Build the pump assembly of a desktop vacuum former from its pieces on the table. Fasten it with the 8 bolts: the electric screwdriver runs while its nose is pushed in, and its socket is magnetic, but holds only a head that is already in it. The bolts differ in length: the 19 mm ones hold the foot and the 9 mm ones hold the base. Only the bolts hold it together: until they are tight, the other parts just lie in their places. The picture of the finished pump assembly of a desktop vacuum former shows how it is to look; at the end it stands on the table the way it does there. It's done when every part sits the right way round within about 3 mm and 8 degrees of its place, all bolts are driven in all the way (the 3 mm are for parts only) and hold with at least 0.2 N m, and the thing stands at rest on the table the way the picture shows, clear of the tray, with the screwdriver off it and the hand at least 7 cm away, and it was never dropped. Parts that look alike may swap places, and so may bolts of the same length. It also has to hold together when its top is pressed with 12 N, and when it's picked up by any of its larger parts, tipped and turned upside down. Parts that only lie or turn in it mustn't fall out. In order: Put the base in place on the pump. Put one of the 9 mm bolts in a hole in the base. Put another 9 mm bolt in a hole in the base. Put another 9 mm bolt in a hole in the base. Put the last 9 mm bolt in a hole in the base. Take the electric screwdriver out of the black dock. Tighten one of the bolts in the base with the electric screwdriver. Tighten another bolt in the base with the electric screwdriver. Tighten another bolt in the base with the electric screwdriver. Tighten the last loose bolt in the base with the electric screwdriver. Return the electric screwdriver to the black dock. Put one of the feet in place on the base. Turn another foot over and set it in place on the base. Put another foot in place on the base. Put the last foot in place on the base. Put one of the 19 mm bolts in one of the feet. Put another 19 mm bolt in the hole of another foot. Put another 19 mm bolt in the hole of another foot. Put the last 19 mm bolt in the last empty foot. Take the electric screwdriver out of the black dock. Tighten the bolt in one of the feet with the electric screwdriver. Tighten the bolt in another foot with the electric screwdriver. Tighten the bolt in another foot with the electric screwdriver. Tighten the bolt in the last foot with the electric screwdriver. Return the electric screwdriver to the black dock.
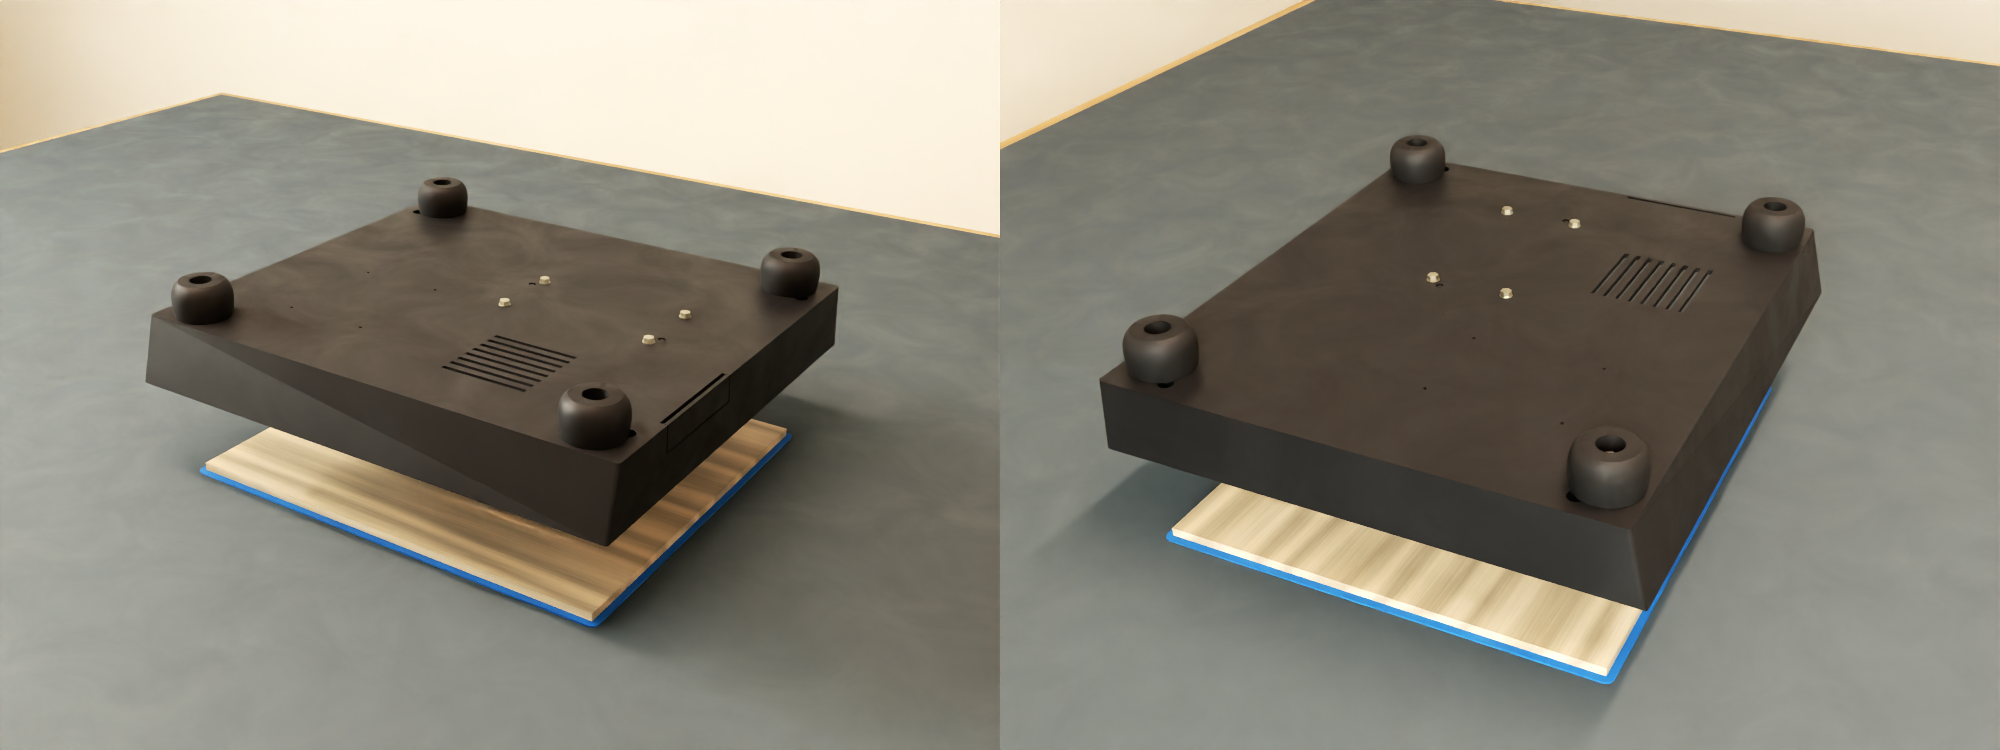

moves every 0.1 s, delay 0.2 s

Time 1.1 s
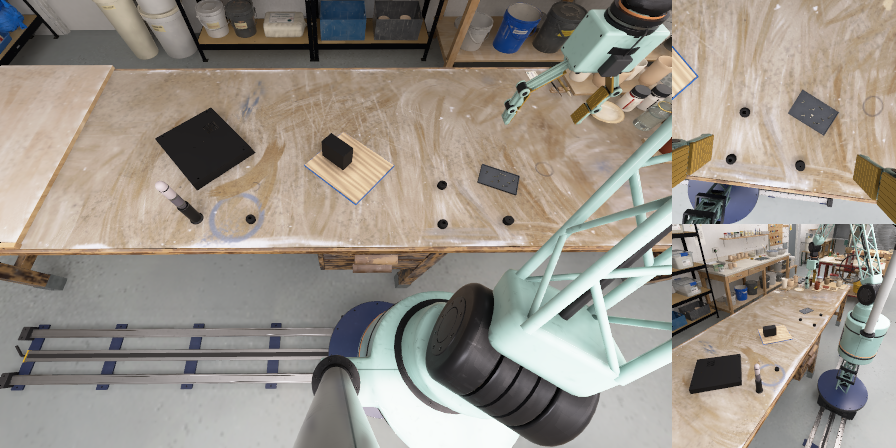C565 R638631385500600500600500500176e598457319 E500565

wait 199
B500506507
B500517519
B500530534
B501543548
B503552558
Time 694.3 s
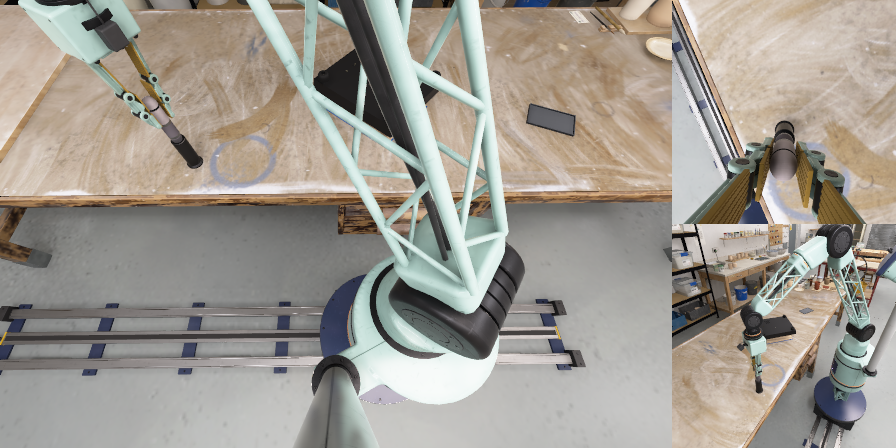C565 R393616377499600500550500587032e469460321 E474565

hold
hold
hold
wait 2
R500495500
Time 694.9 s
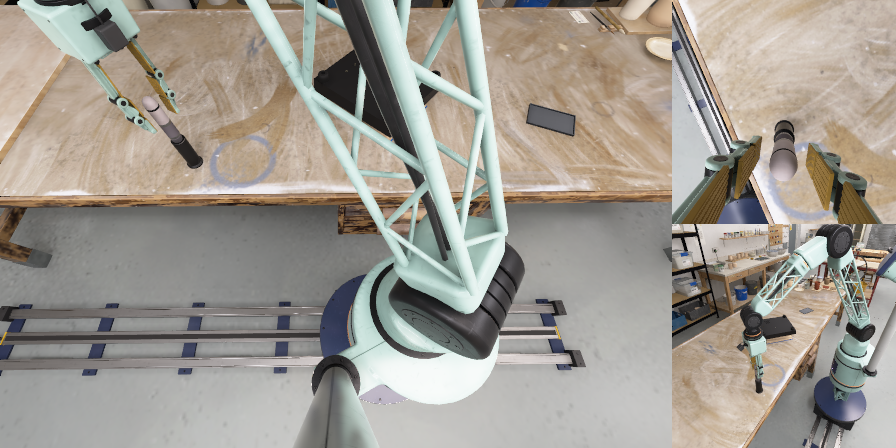C565 R393616377500600500550500587065e469461321 E474565

R501487500
R501474499
R500464499
R500458500
R500456502
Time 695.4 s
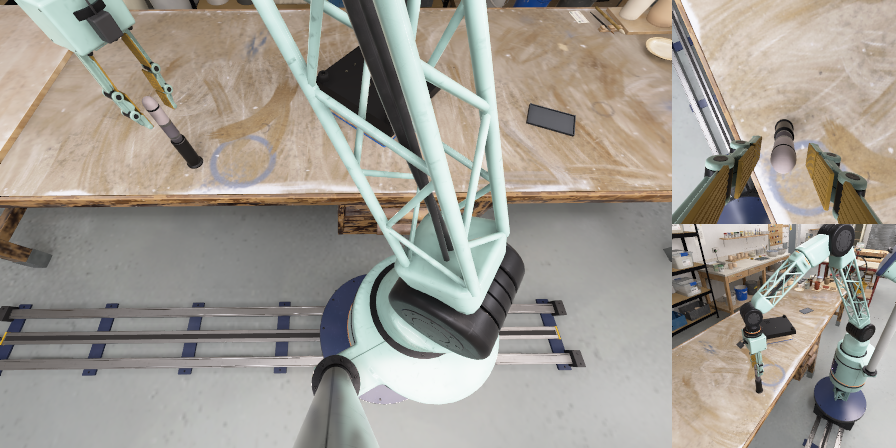C565 R393610377500600500550500587065e471459319 E474565

R500463502
R500474501
R500488500
R500496500
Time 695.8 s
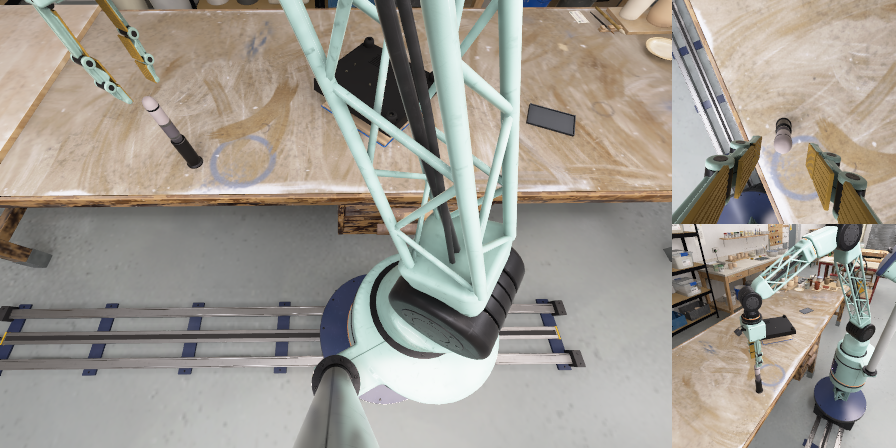C565 R393593377499600500550500587065e477454315 E474565

hold
hold
R500500500
hold
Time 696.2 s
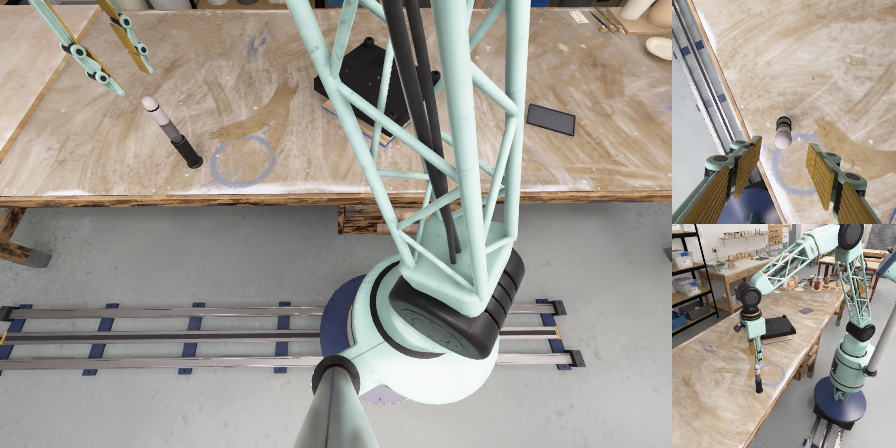C565 R393590377500600500550500587065e478453314 E474565

hold
hold
hold
hold
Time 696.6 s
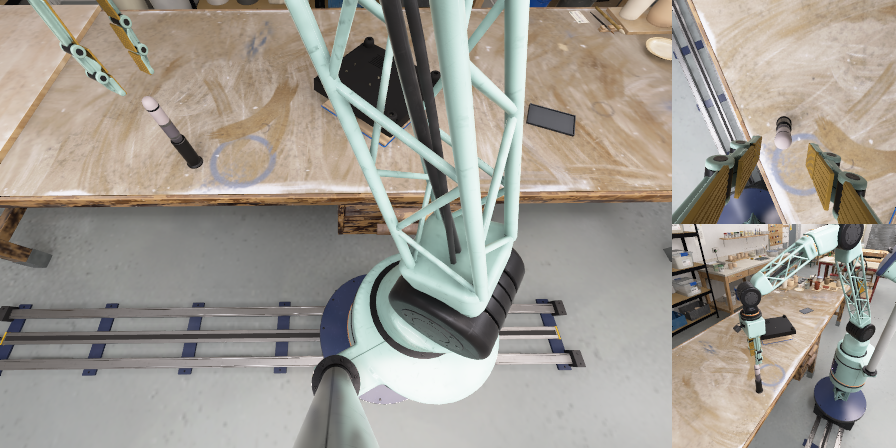C565 R393590377500600500550500587065e478453314 E474565

hold
hold
hold
hold
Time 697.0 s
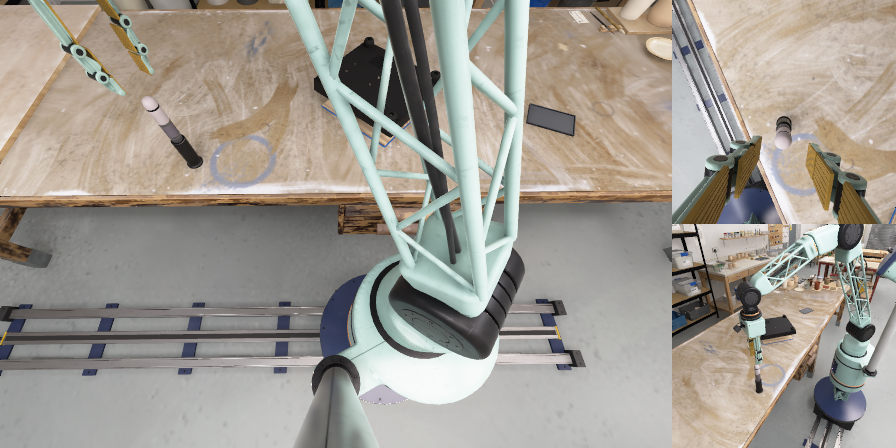C565 R393590377500600500550500587065e478453314 E474565

done
